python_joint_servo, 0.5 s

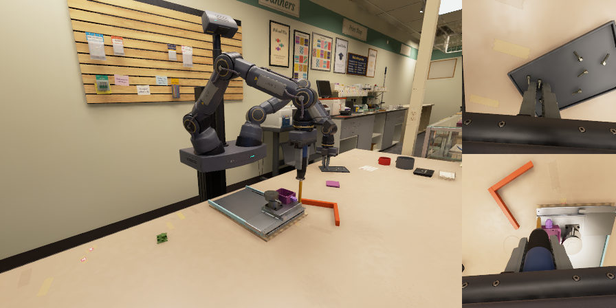R joints -19 54 -8 67 -14 65 15, 585 -83 946, 0 0 -100, 10 -100 0, 32. L joints 58 44 24 98 -51 39 -83, 388 457 775, 0 -4 -100, 99 15 -1, 8. Torso joints 530. Base. Camera 990 -696 1163, -78 58 -24, 61 79 -4
right.servo_j([-0.338, 0.939, -0.145, 1.163, -0.240, 1.142, 0.261])
right.gripper.move(0.032)
left.servo_j([1.005, 0.775, 0.424, 1.707, -0.892, 0.688, -1.444])
left.gripper.move(0.008)
torso.move(0.530)
base.move(0.000, 0.000, 0.000)

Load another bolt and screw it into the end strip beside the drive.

right.servo_j([-0.338, 0.939, -0.146, 1.171, -0.242, 1.130, 0.264])
right.gripper.move(0.022)
left.servo_j([1.007, 0.775, 0.426, 1.704, -0.890, 0.691, -1.449])
left.gripper.move(0.002)
